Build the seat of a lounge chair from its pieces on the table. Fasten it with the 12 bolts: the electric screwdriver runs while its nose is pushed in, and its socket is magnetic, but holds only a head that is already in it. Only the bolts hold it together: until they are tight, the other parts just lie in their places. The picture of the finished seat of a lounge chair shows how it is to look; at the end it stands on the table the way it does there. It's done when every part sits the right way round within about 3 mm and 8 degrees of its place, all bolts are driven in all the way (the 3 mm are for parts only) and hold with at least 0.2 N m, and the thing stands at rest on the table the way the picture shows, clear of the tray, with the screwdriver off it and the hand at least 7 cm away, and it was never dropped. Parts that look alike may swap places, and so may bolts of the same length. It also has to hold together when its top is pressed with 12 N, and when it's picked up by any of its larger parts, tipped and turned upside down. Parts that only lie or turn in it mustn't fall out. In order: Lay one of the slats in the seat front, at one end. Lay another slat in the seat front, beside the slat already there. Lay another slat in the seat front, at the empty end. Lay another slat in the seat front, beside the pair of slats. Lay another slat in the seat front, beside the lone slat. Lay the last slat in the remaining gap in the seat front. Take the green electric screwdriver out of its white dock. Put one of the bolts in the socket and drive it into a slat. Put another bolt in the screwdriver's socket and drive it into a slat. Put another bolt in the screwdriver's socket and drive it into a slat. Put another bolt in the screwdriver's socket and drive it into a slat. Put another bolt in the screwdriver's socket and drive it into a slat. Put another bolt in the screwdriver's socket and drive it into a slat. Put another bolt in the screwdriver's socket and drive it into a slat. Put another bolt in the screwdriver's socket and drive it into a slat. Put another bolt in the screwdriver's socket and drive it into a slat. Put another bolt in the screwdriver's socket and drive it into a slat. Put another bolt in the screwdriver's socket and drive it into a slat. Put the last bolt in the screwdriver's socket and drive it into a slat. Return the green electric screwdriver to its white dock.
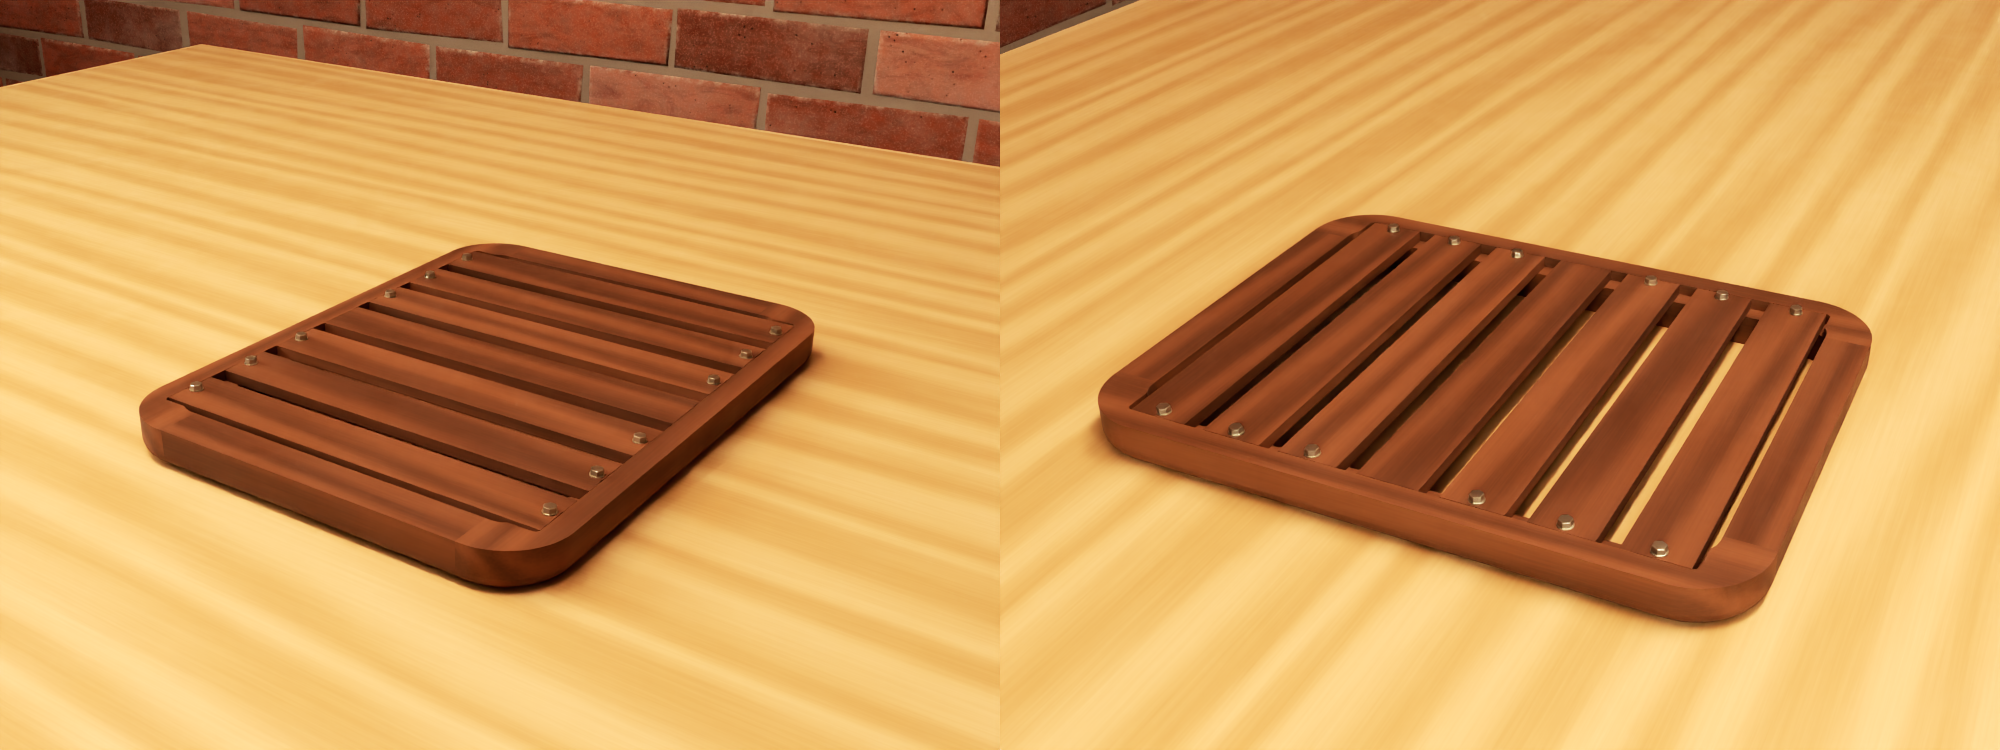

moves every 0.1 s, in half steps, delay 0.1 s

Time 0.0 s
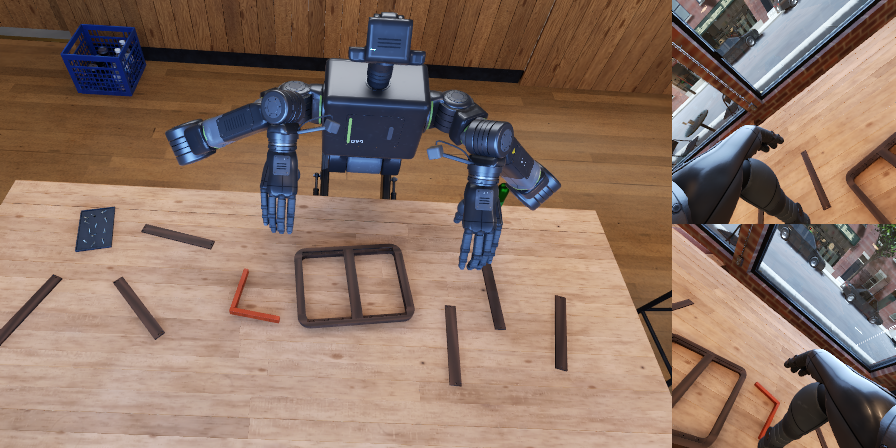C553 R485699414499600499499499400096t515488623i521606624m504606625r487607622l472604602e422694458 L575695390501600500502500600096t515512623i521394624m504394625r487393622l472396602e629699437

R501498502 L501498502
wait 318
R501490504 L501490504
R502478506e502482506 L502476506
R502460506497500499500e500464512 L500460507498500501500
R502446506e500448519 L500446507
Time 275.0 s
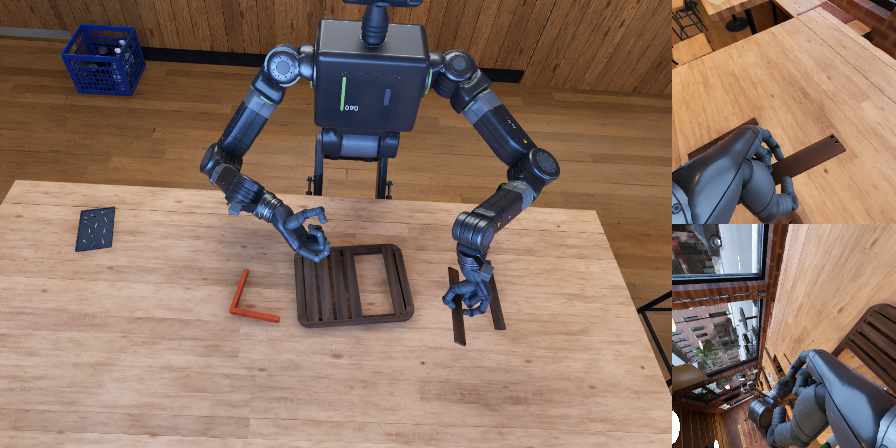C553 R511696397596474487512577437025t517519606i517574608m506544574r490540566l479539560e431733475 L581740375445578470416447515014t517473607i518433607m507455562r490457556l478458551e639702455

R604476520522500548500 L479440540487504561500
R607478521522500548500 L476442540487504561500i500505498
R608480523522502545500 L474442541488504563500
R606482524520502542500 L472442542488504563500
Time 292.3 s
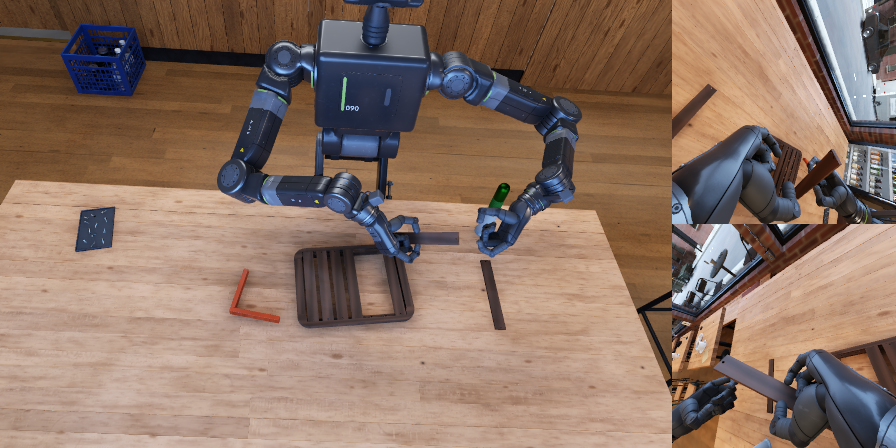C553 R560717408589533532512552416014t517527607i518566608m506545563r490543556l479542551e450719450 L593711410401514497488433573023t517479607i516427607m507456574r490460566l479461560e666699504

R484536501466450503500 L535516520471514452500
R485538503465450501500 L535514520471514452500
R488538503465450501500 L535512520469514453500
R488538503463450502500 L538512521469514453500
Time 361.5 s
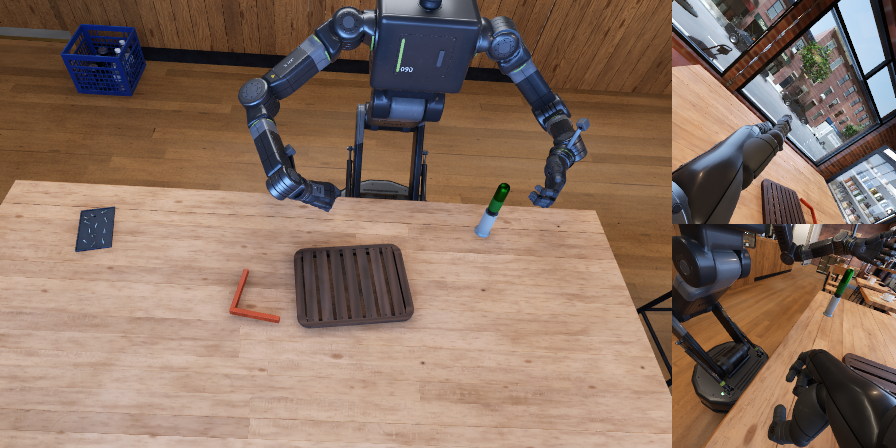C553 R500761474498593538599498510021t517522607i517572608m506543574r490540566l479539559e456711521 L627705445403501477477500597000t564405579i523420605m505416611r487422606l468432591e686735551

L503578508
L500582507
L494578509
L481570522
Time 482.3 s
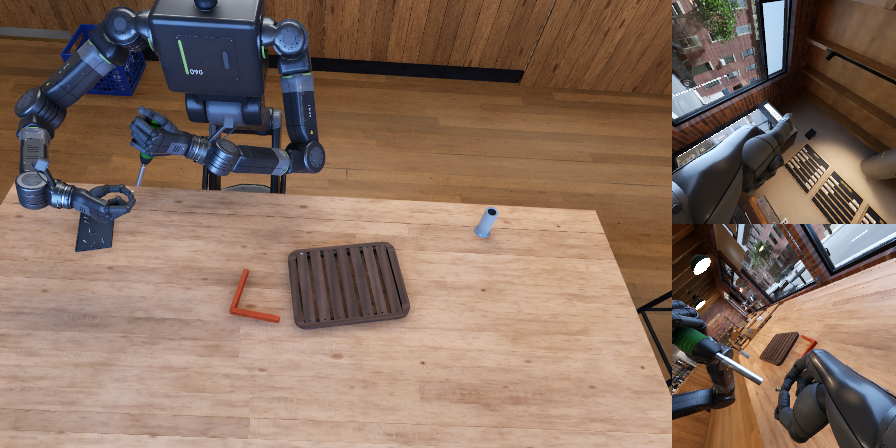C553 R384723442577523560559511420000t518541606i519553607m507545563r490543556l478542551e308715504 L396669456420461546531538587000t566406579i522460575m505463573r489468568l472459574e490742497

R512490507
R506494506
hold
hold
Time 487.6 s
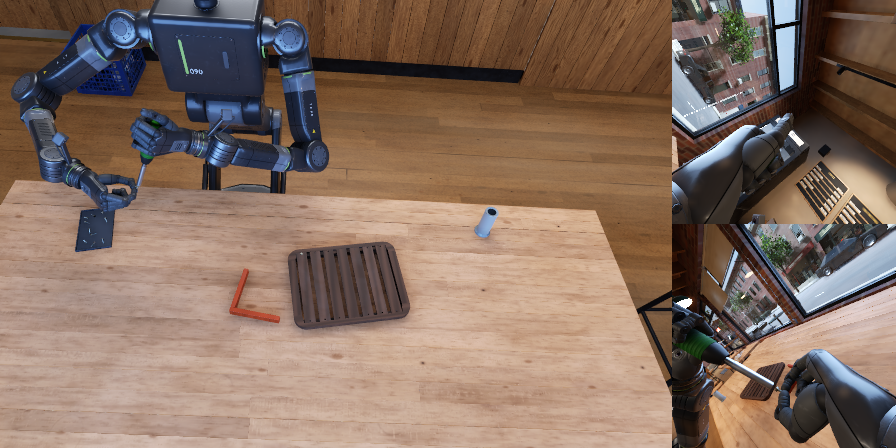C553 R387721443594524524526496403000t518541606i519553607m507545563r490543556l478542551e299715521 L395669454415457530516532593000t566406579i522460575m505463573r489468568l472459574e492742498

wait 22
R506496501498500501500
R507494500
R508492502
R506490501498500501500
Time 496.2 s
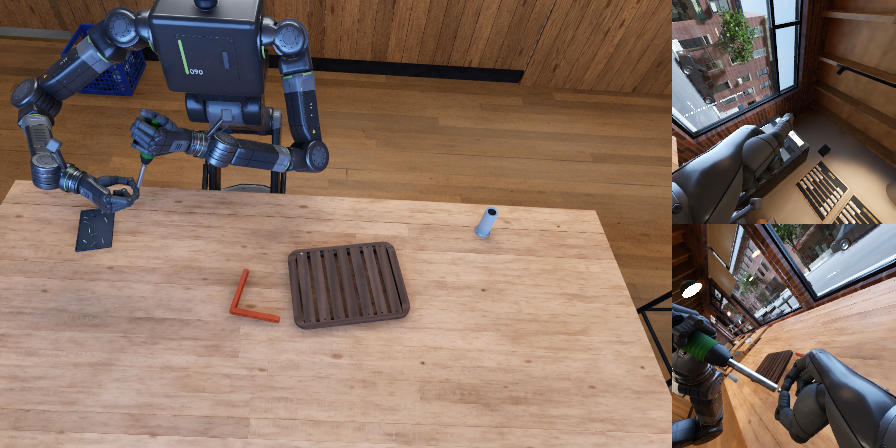C553 R388720443589524539540503408000t517540606i519553607m507545563r490543556l478542551e301714514 L395669454415457530516532593000t566406579i522460575m505463573r489469568l472459574e492742498

R505492504501496502500t501505498
R502494503504492502500
R503494501504488502500
R502496499506486501500
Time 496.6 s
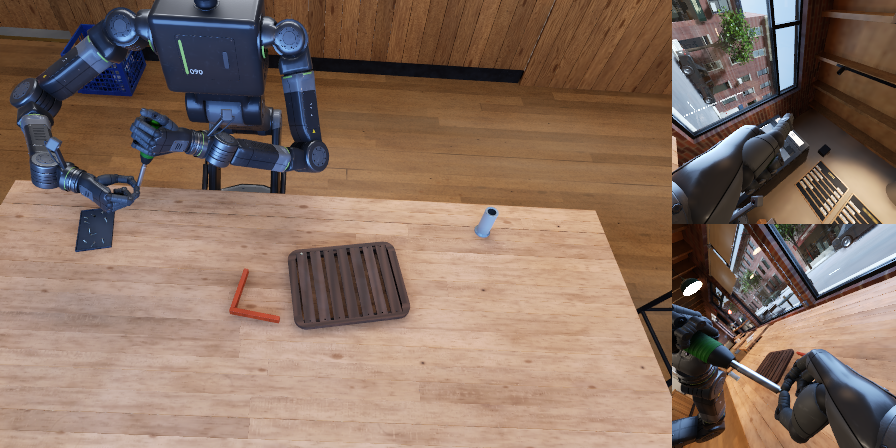C553 R388719444587524543543504410000t517540606i519553607m507545563r490543556l478542551e302714512 L395668454415457530516532593000t566406579i522460575m505463573r489468568l472459574e492742498

R503494498507482503500
R503494498509480503500
R507496500509480503500
R507498503508484502500
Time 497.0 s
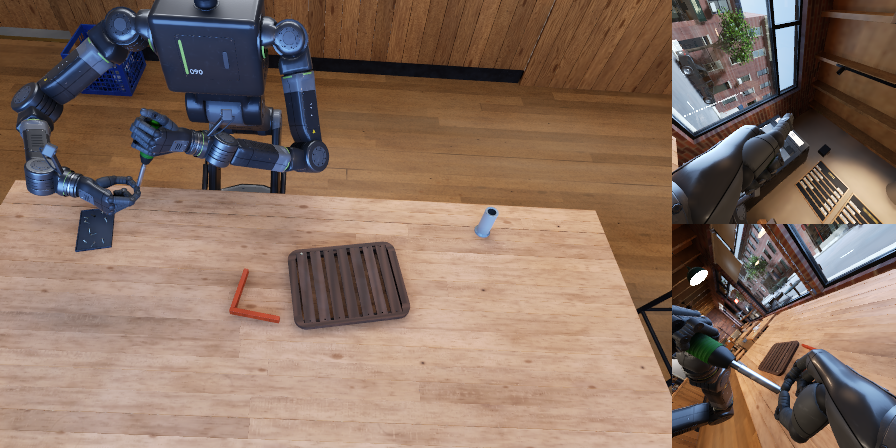C553 R388718443581523554553510416000t518540606i519553607m507545563r490543556l478542551e306713506 L395669454415457530516533593000t566406579i522460575m505463573r489468568l472459574e492742498

R506496506503494501500
R504494507497504499500
R503494505492512498500
R502494503492516498500e482496524
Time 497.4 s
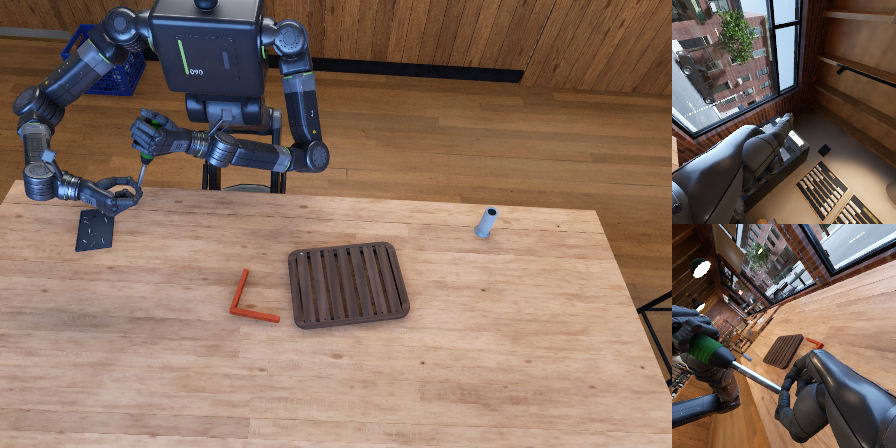C553 R389718444579522557556511418000t517541606i519553607m507545563r490543556l478542551e306714507 L395668454415457530516532593000t566406579i522460575m505463573r489469568l472459574e493742497

R501498502494512499500
R501502502
R500508500500498500500
R497514499503494501500
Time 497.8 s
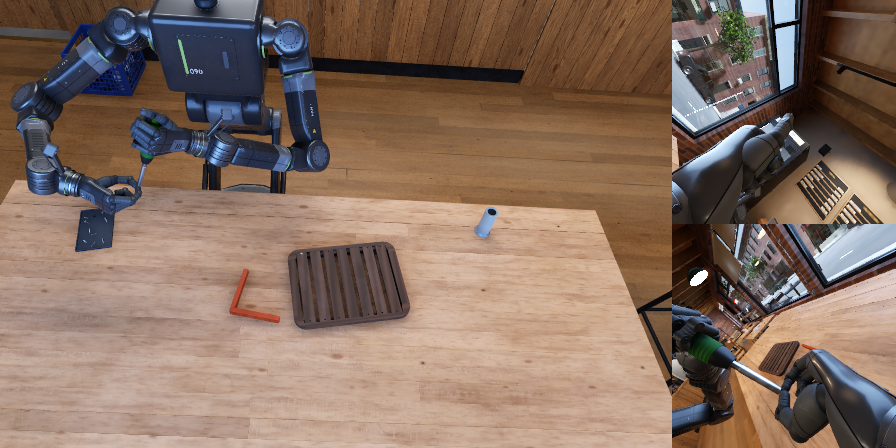C553 R389719444583523551550508414000t518541606i519553607m507545563r490543556l478542551e305714509 L395669454415457530516532593000t566406579i522460575m505463573r489469568l472459574e493742498

R494520499
R493522500
R496514501 Ll500500498
R498504501t500505498i500496499
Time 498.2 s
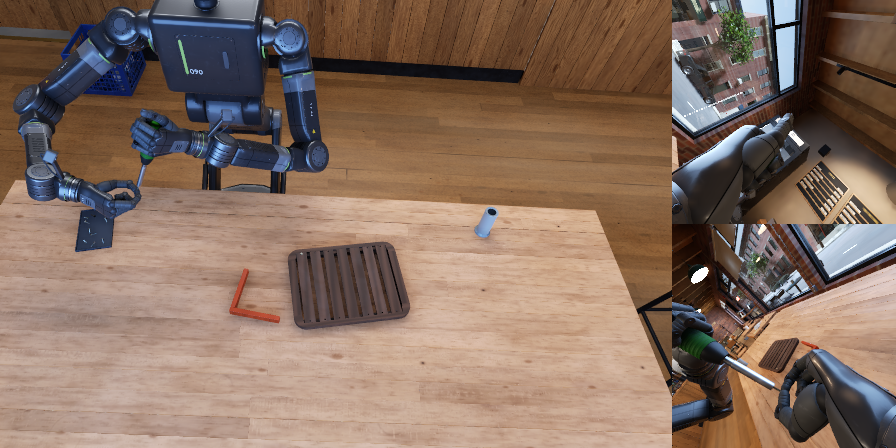C553 R387723443582523553553509415000t518542605i519552606m507545563r490543556l478542551e306715508 L395669454415457530516532593000t566406579i522460575m505463573r489469568l472459574e492742498

hold
Ri501496498
Rt500506497i501495498
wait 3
R504496502i501494497
hold
Rt501507496
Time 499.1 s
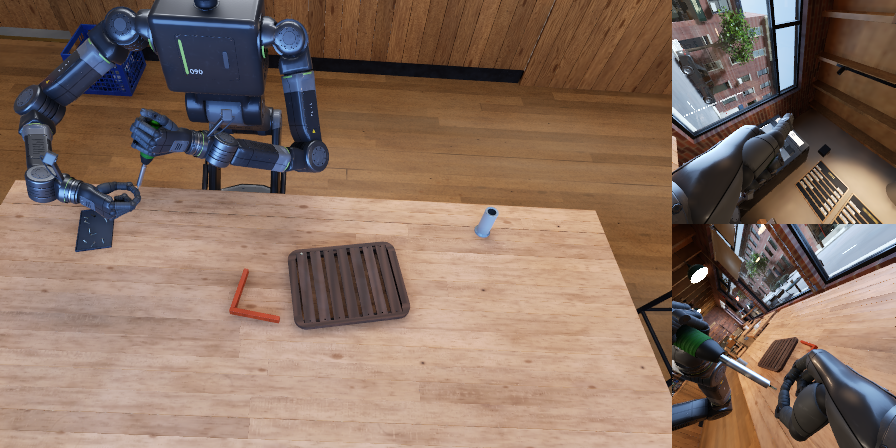C553 R387723443582523553552509415000t518542607i519551608m507545563r490543556l478542551e306715508 L395669454415457530516532593000t566406579i522460575m505463573r489469568l472459574e492742498

hold
hold
hold
hold
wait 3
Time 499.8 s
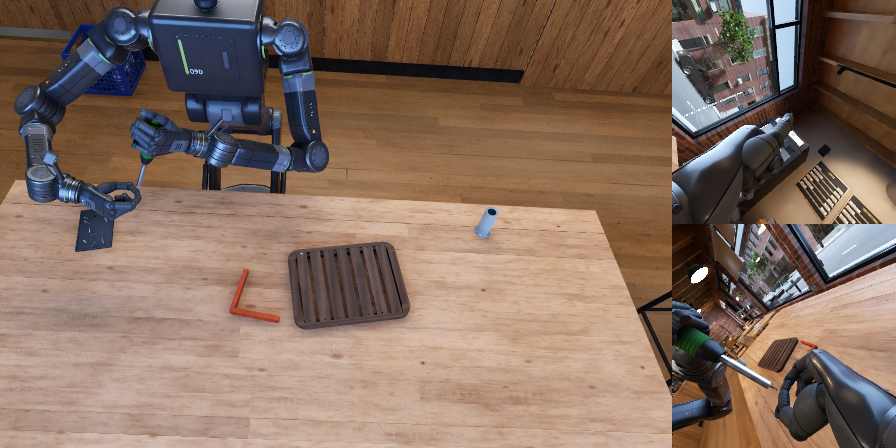C553 R387723443582523553553509415000t518542607i519551608m507545563r490543556l478542551e306715508 L395669454415457530516532593000t566406579i522460575m505463573r489469568l472459574e492742498

hold
hold
hold
hold
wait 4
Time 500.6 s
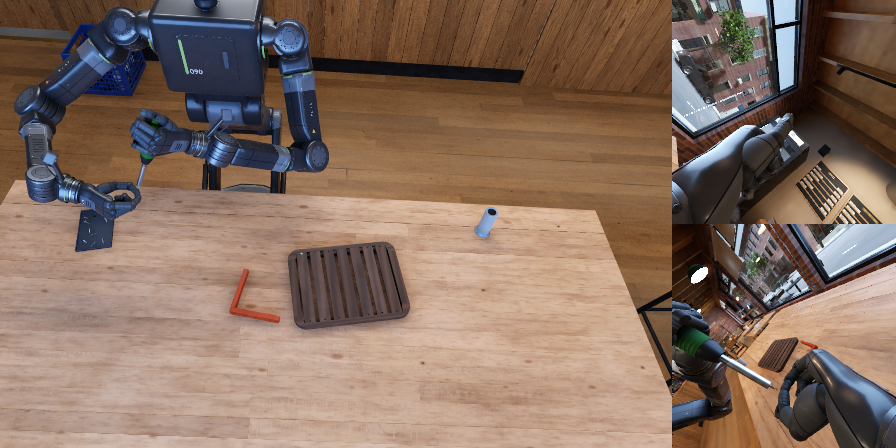C553 R387723443582523553552509415000t518542607i519551608m507545563r490543556l478542551e306715508 L395669454415457530516532593000t566406579i522460575m505463573r489469568l472459574e492742498

hold
hold
hold
hold
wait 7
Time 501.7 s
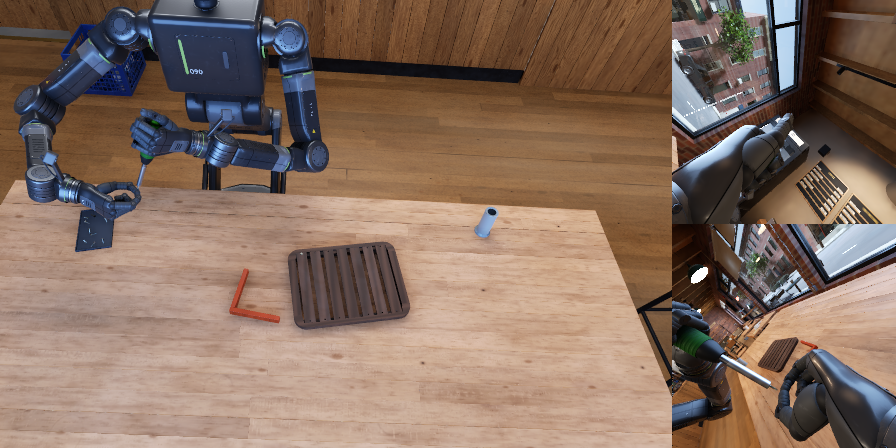C553 R387723443582523553552509415000t518542607i519551608m507545563r490543556l478542551e306715508 L395669454415457530516532593000t566406579i522460575m505463573r489469568l472459574e492742498

hold
hold
hold
hold
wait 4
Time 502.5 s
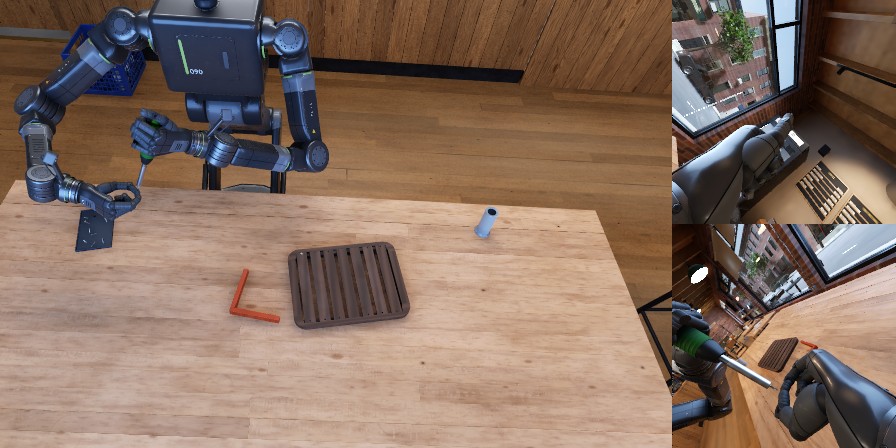C553 R387723443582523553552509415000t518542607i519551608m507545563r490543556l478542551e306715508 L395669454415457530516532593000t566406579i522460575m505463573r489469568l472459574e492742498

hold
hold
hold
hold
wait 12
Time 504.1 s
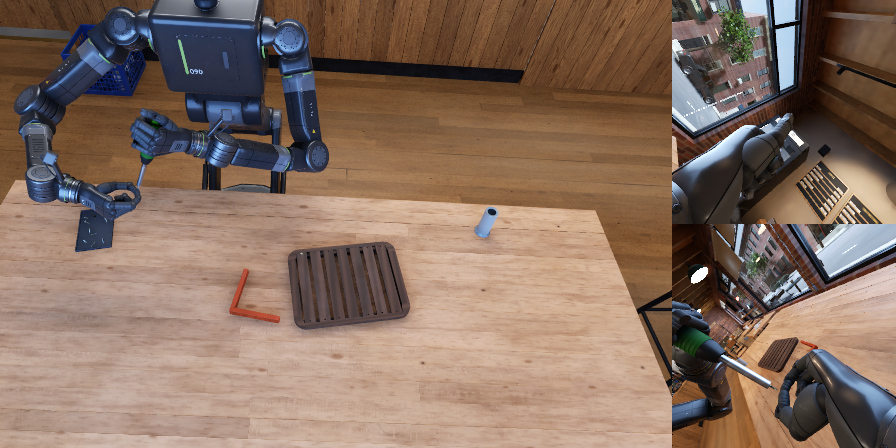C553 R387723443582523553552509415000t518542607i519551608m507545563r490543556l478542551e306715508 L395669454415457530516532593000t566406579i522460575m505463573r489469568l472459574e492742498

hold
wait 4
R496500501
R486504500
R469504496 L513502494500496500500
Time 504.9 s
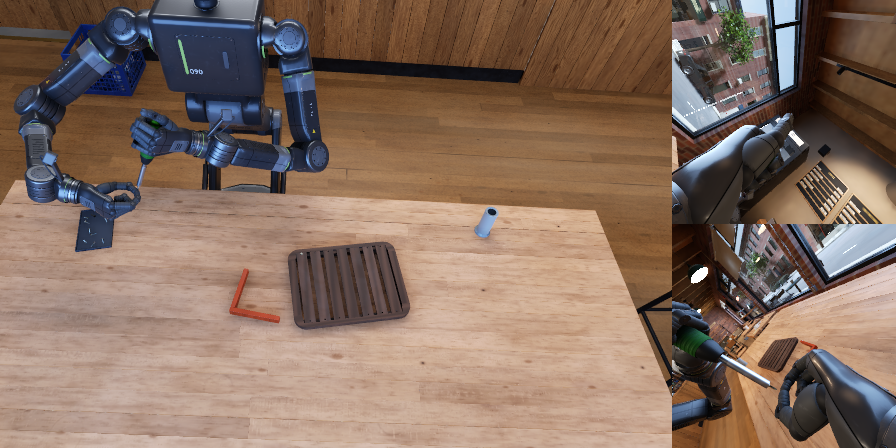C553 R386724443582523553552509415000t518542607i519551608m507545563r490543556l478542551e306715508 L395669454415457530516532593000t566406579i522460575m505463573r489469568l472459574e492742498

R452500493 L531510478503488498500
R446500490501506504500t500506496i501496497m500500501l500500501 L553520460504480495500
R456506495500514514500t500500498i500501499m500499505r500499502l501499503 L569524448506474494500
R463516502501524523500t500494499i499507500m499499510r500498507l501498507 L577528442507470493500
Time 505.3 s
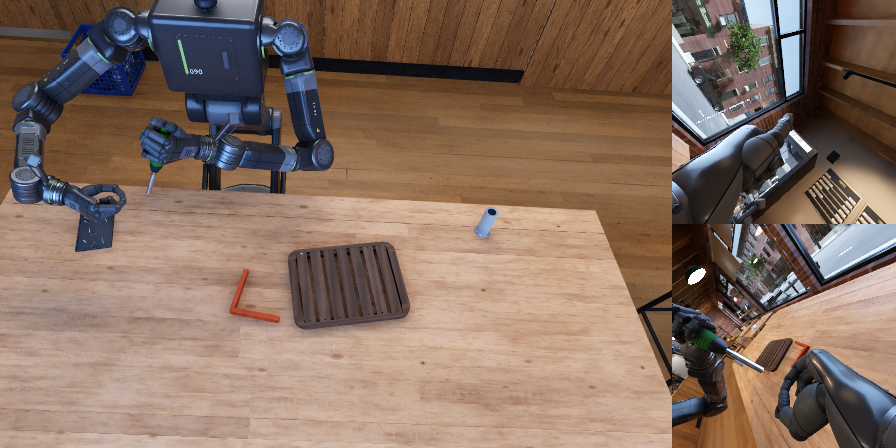C553 R376725441583525550548511413000t518542606i519552607m507544564r490542557l478541552e303713511 L403673446411458518506529595000t566406579i522460575m505463573r489469568l472459574e499742500

R459524507502534532500t500491500i499509500m499500506r500498505l500498505 L580528440510468493500
R453530509504540538500i499507501m500500503 L581532437510468493500
R455530508502542539500m500500502r500500502l500500502 L579532439508468495500
R457530507502542539500m500499503 L580534436507468493500
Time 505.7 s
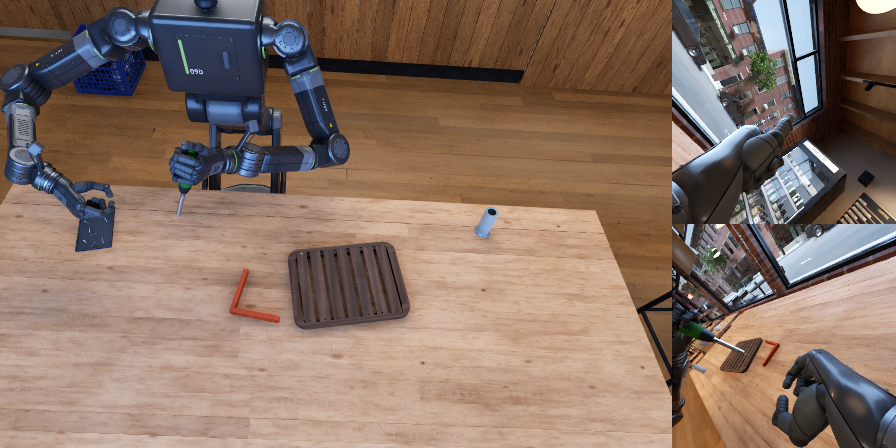C553 R368731441584545529521521405003t518533606i518560608m506544571r490540562l478539557e293704522 L418679432408462496486523596000t566406579i522460575m505463573r489469568l472459574e510740504

R459528507502542539500m500500502r500500502 L578530437507468493500
R459528507500542540500m500500502r500500502l500500501 L581530437510468493500e539482508
R461530509500542540500r500500502 L584528438510468493500
R459530507502542539500r500500502 L584530438510468493500
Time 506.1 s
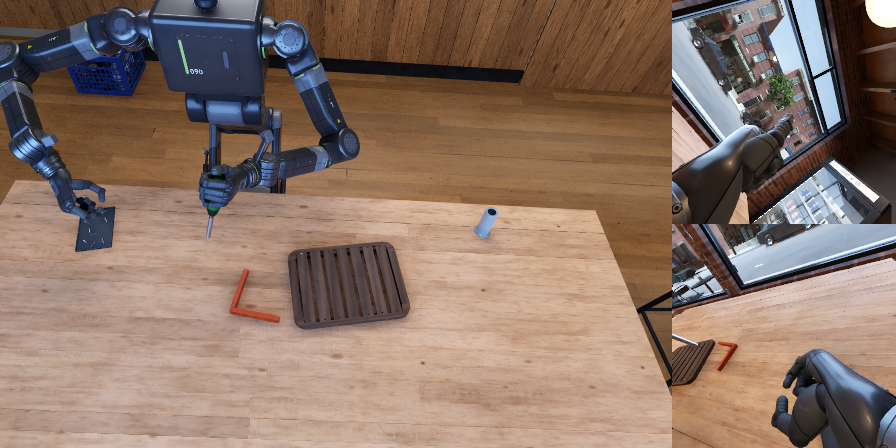C553 R361737442576564509492524403004t518533606i518561608m506543574r490540565l478539559e289695528 L431685420409466476469519593000t566406579i522460575m505463573r489469568l472459574e515738505

R458530506502542539500 L581530437507468493500
R457530504502542539500 L578530437507468493500
R456530502502542539500 L579530439510468493500
R458532501502544539500 L579530439510466493500
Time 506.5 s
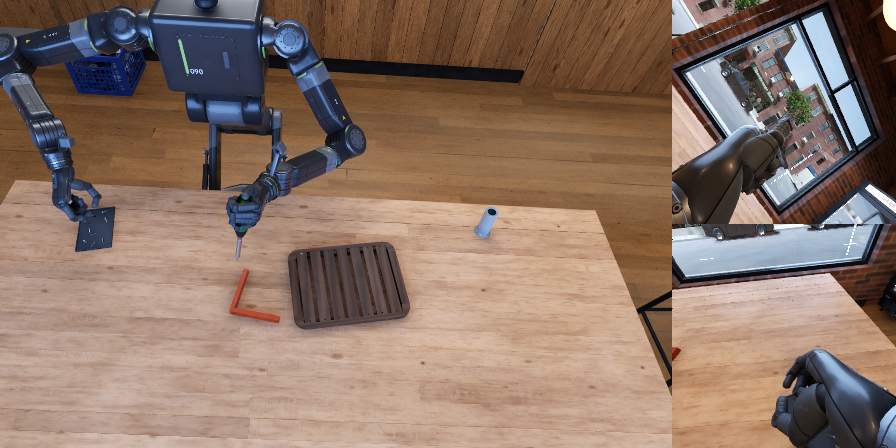C553 R353745442557582492460519410004t518533606i518561608m506543574r490540566l478539559e288692531 L447692406415472456450516585000t566406579i522460575m505463573r489469568l472459574e520736506

R461532499502544539500 L578532440510466493500
R461536499502544539500 L574530437510468493500
R457540500503544541500e524540456 L578530432510468493500
R455548501503542541500 L578528430510468493500
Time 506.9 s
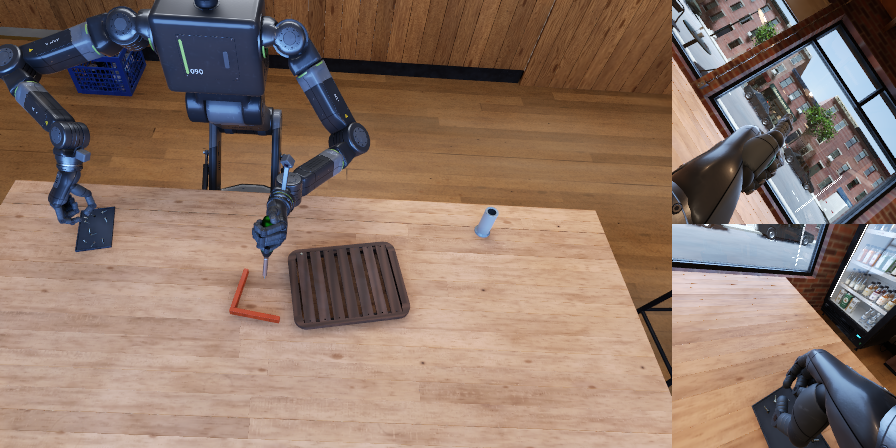C553 R343753441526594479429504429004t518533606i518561608m506543574r490540566l478539559e291699525 L464699390427480434431513572000t566406579i522460575m505463573r489469568l472459574e522732503

R457556500502540539500 L573526433509468492500
R468558502502532532500 L569526433509468492500
R485550503502518518500 L567532435510468493500
R495536503 L565538438510468493500
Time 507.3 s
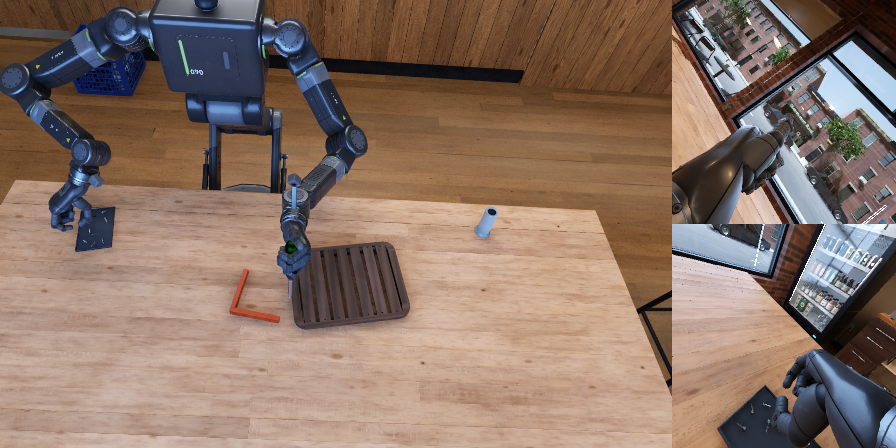C553 R336764440502597477417489445004t518533606i518561608m506543574r490540566l478539559e296708518 L479706376442487419418513556000t566406579i522460575m505463573r489469568l472459574e518730498

R499522503501502502500 L565546443510470493500
R502512503 L552550459507476496500
L529544479
R502502503 L508532497
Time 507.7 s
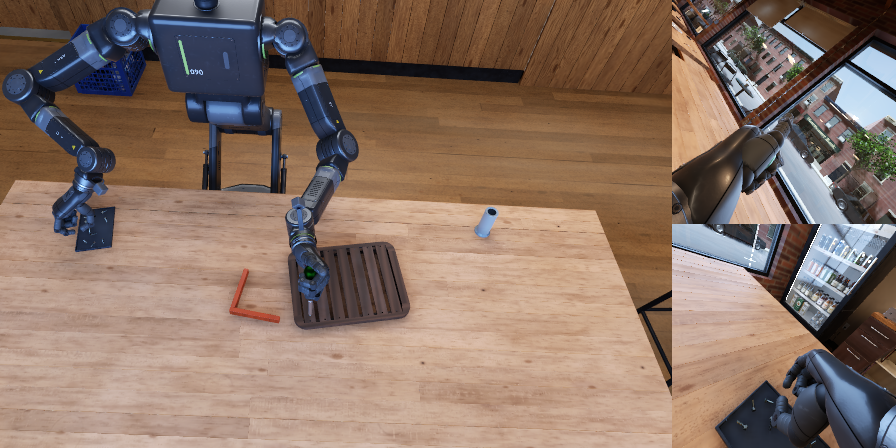C553 R336768440501597477417488446004t518533606i518561608m506543574r490540566l478539559e297709518 L489716366455492411411513544000t566406579i522460575m505463573r489469568l472459574e512731493

L501518502
L499510503502498499500
L501506502
L501502502503500498500
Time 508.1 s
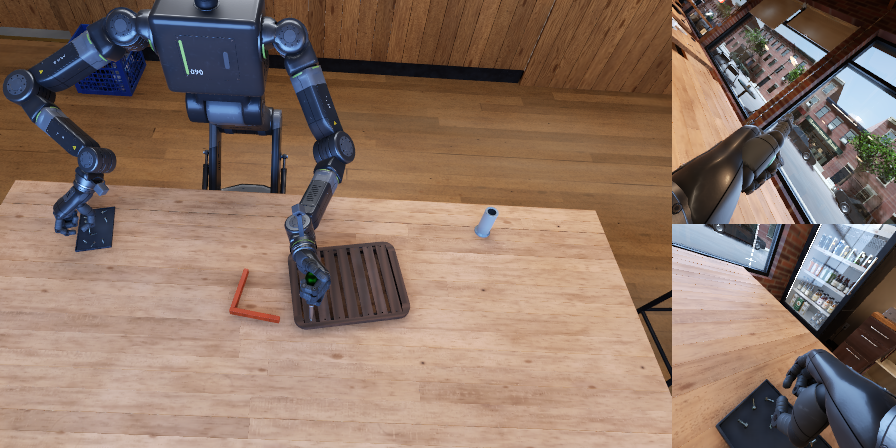C553 R336768440501597477417488446004t518533606i518561608m506543574r490540566l478539559e297709518 L489719366456492411411513543000t566406579i522460575m505463573r489469568l472459574e510732494

hold
L501496502
hold
hold
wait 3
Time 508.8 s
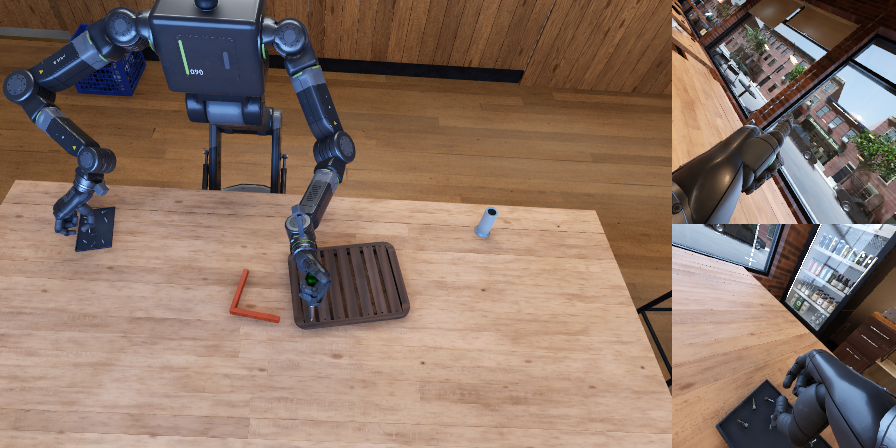C553 R336768440501597477417488446004t518533606i518561608m506543574r490540566l478539559e297709518 L489719366456493411411513543000t566406579i522460575m505463573r489469568l472459574e511731494

hold
hold
hold
hold
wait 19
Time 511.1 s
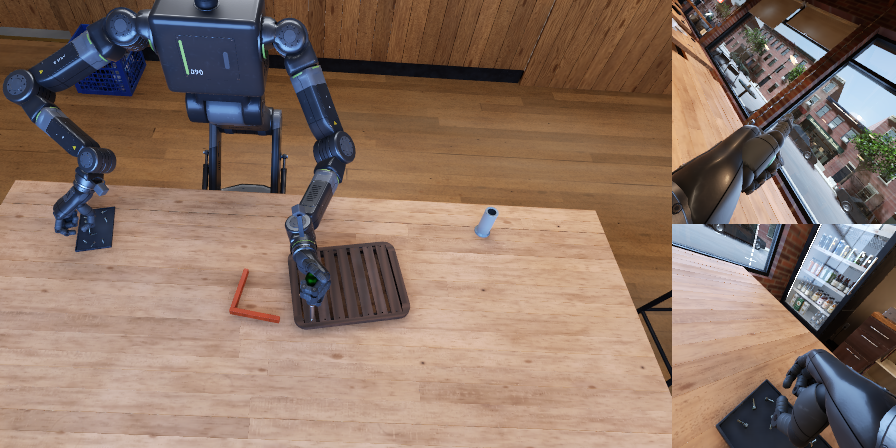C553 R336768440501597477417488446004t518533606i518561608m506543574r490540566l478539559e297709518 L489719366456493411411513543000t566406579i522460575m505463573r489469568l472459574e511731494

hold
hold
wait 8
L498498501
L496502501
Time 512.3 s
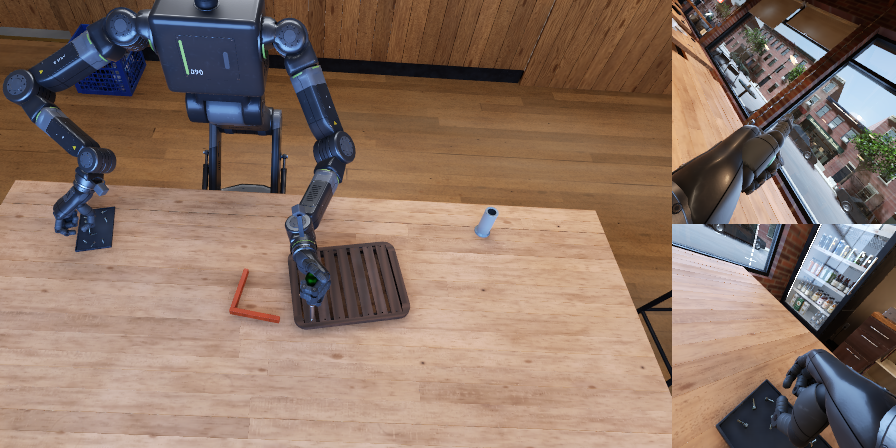C553 R336768440501597477417488446004t518533606i518561608m506543574r490540566l478539559e297709518 L489719366456493411411513543000t566406579i522460575m505463573r489469568l472459574e511731494

L493504500
L494504502
L497502502
L499502503
